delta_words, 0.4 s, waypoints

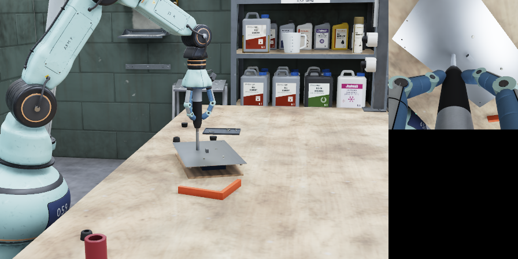R 6 328 1735, 0 100 -2, 41 -2 -91, 24, tips 0 -19 146, 17 10 145, -18 9 145. Base. Camera 1244, 0 21 98, 100 1 0

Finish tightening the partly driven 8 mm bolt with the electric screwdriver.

R left 1 up 3 tipleft 1 close 15t499526486i467488477m532475472 B500500500
